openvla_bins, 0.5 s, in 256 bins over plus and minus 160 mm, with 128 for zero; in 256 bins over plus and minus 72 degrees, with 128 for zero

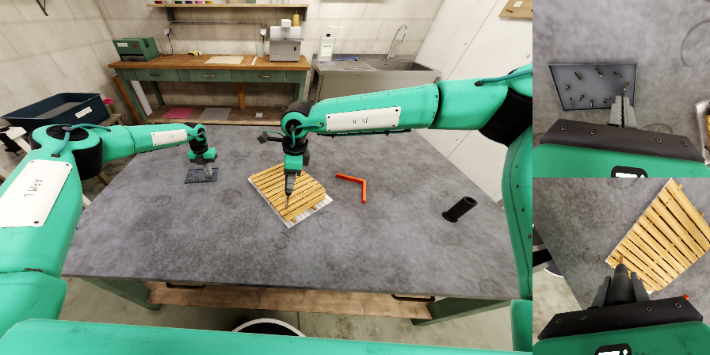R 78 9 578, 0 72 69, 12 -69 71, 34. L -269 -24 839, 9 75 65, 99 -2 -12, 2. Base. Camera 597, 0 -72 -69

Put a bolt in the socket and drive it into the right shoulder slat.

128 129 129 128 128 128 57 168 143 102 145 197 129 0 128 128 128
